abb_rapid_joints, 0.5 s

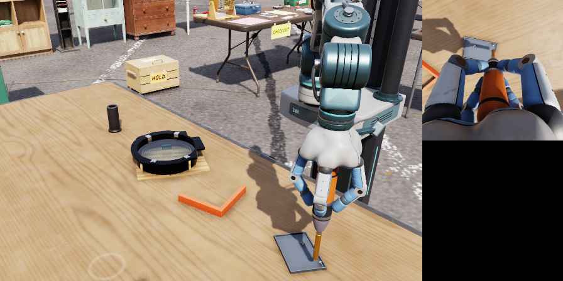R joints -27 -9 36 80 0 64 12, 577 349 927, 0 0 -100, 91 42 0, 28, tips 0 -23 156, 25 0 156, 0 23 157, -22 0 157. Torso joints 581. Base. Camera 1129 654 1354, -59 -67 -45, -75 66 0
MoveAbsJ [-27.1,-9.3,36.4,79.7,-0.1,63.6,11.9], vmax, fine, tool0;
g_MoveTo 27.5;
Set_thumb [0.0,-23.4,156.2];
Set_index [25.1,0.0,156.2];
Set_middle [0.0,23.1,157.0];
Set_ring [-22.5,0.0,156.7];
Set_torso [581.3];
Set_base [0.0,0.0,0.0];

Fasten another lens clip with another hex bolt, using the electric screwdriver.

MoveAbsJ [-21.4,-8.4,26.1,97.7,-11.4,48.9,14.1], vmax, fine, tool0;
g_MoveTo 12.9;
Set_thumb [-1.0,2.5,142.3];
Set_index [-15.9,-3.0,127.2];
Set_middle [-5.0,-18.9,126.0];
Set_ring [20.5,-3.0,124.7];
